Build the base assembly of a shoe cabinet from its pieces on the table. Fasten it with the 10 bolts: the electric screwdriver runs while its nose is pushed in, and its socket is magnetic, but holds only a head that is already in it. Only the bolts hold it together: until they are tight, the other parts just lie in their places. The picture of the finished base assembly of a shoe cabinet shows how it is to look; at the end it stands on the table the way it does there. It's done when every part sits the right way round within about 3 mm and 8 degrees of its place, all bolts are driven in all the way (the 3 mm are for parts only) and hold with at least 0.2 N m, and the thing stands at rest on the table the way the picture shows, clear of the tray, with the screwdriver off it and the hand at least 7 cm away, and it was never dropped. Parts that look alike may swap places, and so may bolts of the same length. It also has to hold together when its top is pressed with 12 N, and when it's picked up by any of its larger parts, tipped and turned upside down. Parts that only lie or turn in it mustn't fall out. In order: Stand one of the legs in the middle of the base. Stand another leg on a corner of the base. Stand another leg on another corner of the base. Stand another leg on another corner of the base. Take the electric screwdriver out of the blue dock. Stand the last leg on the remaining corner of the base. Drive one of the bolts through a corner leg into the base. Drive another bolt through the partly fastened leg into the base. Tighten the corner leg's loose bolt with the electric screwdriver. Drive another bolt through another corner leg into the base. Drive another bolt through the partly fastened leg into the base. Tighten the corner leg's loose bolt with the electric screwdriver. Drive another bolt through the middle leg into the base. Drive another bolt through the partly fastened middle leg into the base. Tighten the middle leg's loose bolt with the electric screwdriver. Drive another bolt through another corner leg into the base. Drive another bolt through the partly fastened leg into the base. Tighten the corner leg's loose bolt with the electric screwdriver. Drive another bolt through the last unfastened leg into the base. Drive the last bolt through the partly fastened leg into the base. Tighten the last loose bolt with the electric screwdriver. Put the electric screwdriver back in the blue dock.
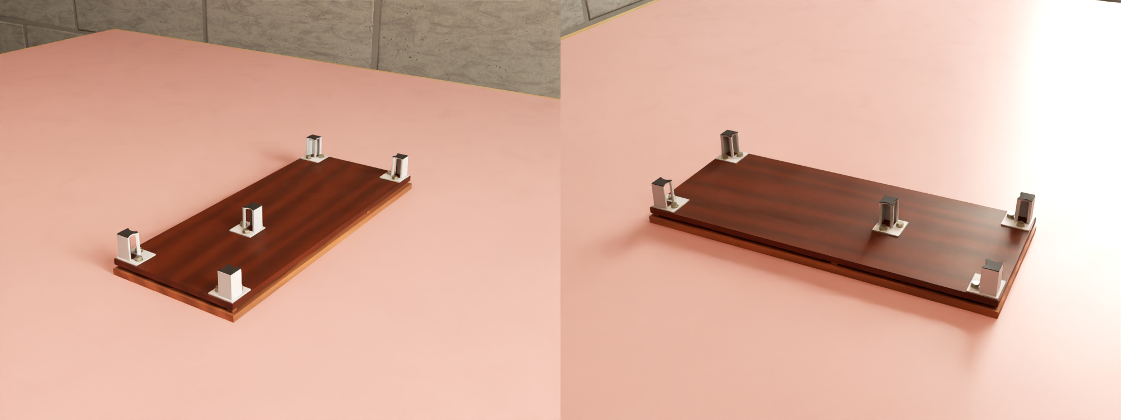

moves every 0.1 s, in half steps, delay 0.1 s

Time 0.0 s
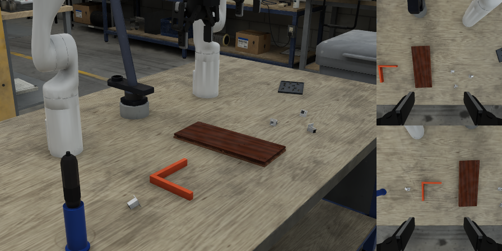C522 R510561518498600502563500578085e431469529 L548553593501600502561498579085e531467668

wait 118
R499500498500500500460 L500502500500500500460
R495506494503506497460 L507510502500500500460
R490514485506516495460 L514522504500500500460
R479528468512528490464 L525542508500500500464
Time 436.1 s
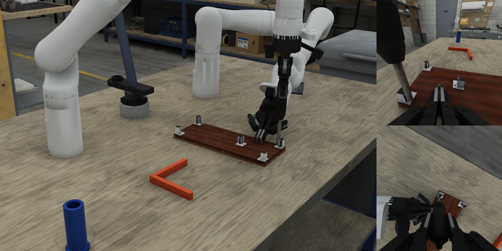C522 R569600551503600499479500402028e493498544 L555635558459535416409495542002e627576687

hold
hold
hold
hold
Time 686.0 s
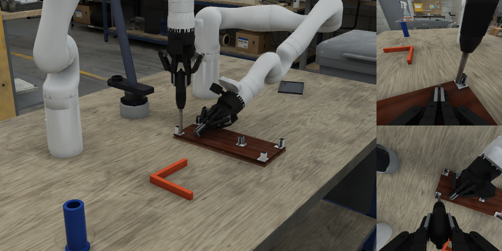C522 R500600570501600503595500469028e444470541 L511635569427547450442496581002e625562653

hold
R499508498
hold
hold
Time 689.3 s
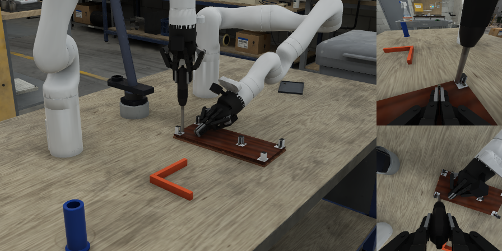C522 R502598571501600503595500469028e444470541 L511635569427547450442496581002e625562653

R494500521
R487498513
R487498503
R491498502
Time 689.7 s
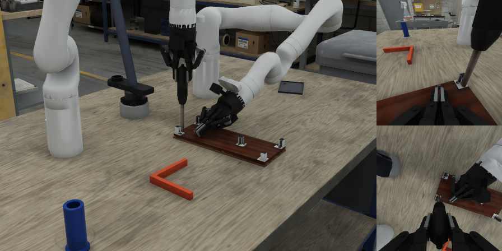C522 R500598574501600503595500469028e443470542 L511635569427547450442496581002e625562653

hold
hold
hold
Re504502492
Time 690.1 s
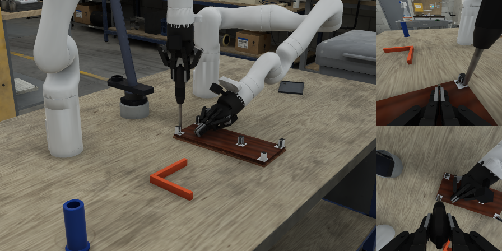C522 R500598574501600503595500469028e443470542 L511635569427547450442496581002e625562653

hold
hold
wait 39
R500500500
R499502498
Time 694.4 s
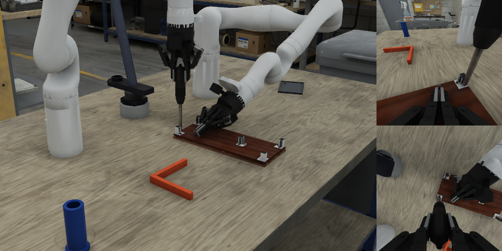C522 R500598574501600503595500469028e444470541 L511635569427547450442496581002e625562653

R499504498
hold
R500502500
hold
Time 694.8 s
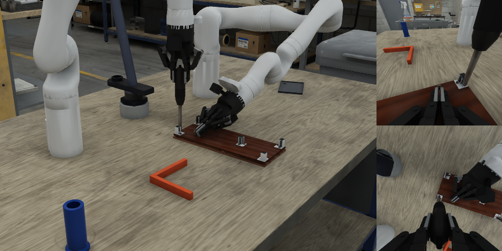C522 R499599574501600503595500469028e444470541 L511635569427547450442496581002e625562653

hold
R501500502
hold
R498500501
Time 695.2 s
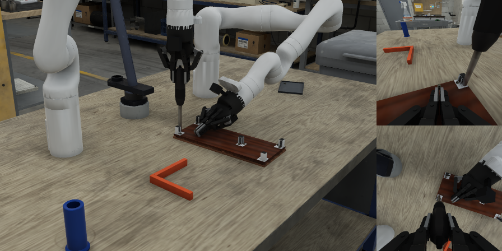C522 R499599574501600503595500469028e445470541 L511635569427547450442496581002e625562653

R496500498
R497500497
R502500496
R504500499
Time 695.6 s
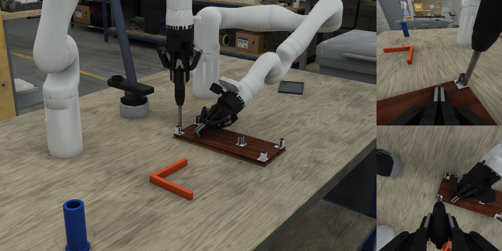C522 R499599574502600504595500470028e444470541 L511635569427547450442496581002e625562653

R504500502
R501500504
R498500504
R496500501
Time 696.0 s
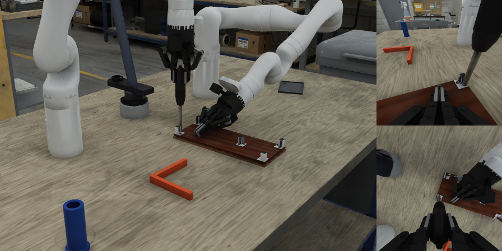C522 R499599574501600503595500469028e445470541 L511635569427547450442496581002e625562653

hold
R500502500
R502504499
R502508499
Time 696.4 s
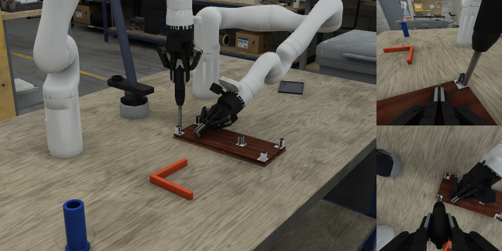C522 R499599574501600503595500469028e444470541 L511635569427547450442496581002e625562653

hold
hold
R500504500
R500508500
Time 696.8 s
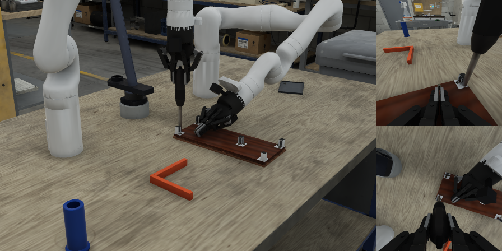C522 R499599574501600503595500469028e445470541 L511635569427547450442496581002e625562653

hold
hold
hold
R499506498
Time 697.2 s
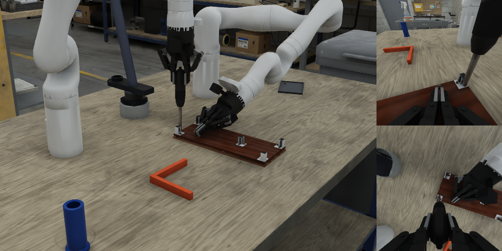C522 R499600574501600503595500469028e445470541 L511635569427547450442496581002e625562653

hold
R500506500
R500506500
R500508500
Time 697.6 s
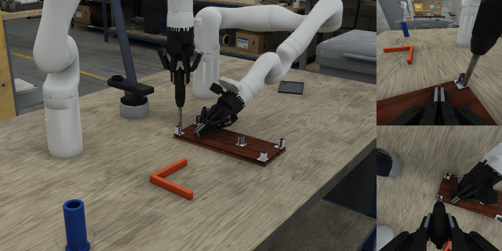C522 R499600574501600503595500469028e446470541 L511635569427547450442496581002e625562653

hold
hold
hold
R499508498
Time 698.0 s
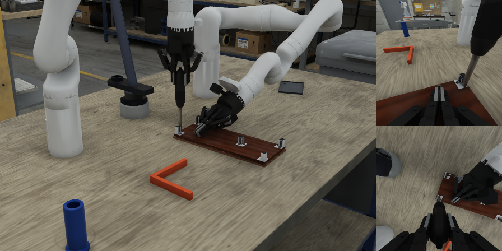C522 R499600574501600503595500469028e446470541 L511635569427547450442496581002e625562653

hold
hold
hold
hold
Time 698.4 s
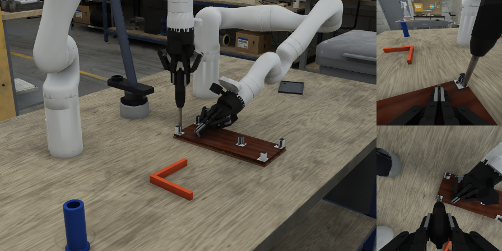C522 R499600574501600503595500469028e446471541 L511635569427547450442496581002e625562653

hold
hold
hold
hold
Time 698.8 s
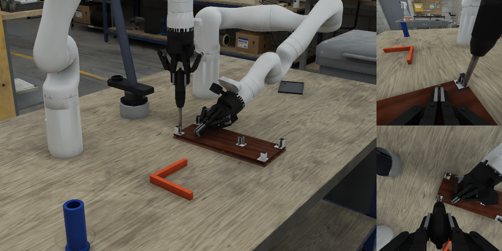C522 R499600574501600503595500470028e446471541 L511635569427547450442496581002e625562653

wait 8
R500504500
R500500500
R500490500
R501478502
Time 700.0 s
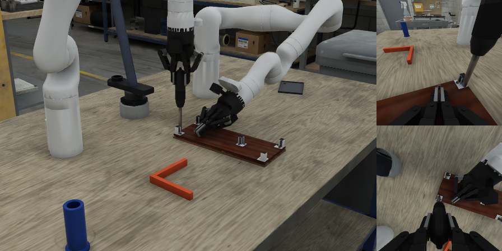C522 R500600574501600503595500469028e445470541 L511635569427547450442496581002e625562653

R507460499
R516438497 L500500500
R524426488 L500492500
R535416479 L504478499498502501500
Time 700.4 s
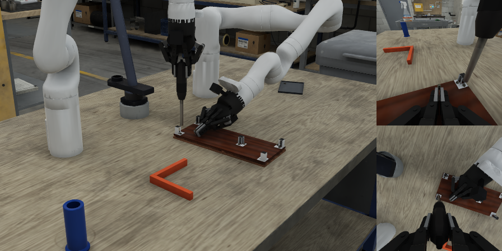C522 R501590573502600503595499469028e439469541 L511635569427547450442496581002e625562653

R543422468 L509466495495502507500
R553436460 L518460488492500512500
R559460455 L523460484488500517500
R559484455 L528462480485500520500
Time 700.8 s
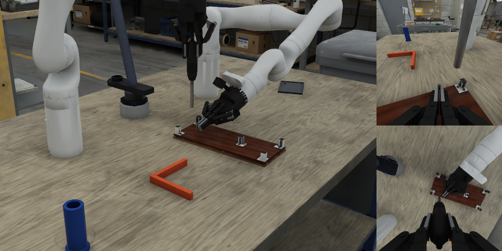C522 R511576566502600503595499470028e441469539 L514628567424541449442496582002e626566661

R544502465500500500500 L527468483485500520500
R525508480 L518478488489500514500
R509504492 L509490492493500508500
R503502497 L503496497
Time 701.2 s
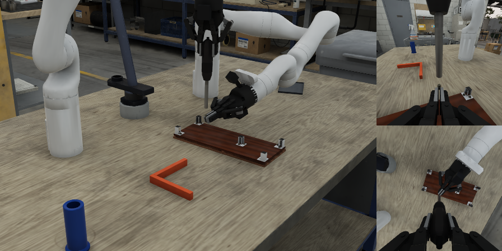C522 R519576560501600504595500470028e446471537 L519622564420527446443497582002e627579669

hold
L500500500
hold
Le498524507
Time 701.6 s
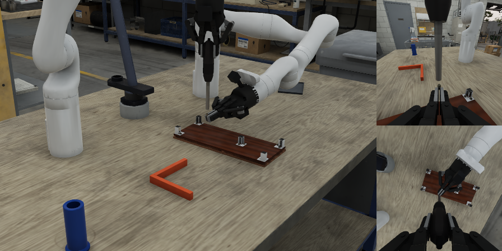C522 R519576560502600503595500469028e446471537 L519621564420526446443497582002e627580669

hold
hold
hold
hold
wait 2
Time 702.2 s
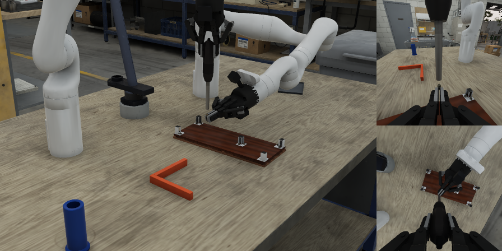C522 R519576560502600503595499469028e446471537 L519621564420527446443497582002e627583670

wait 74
R500502500
R500508500
R497514500
R497514500
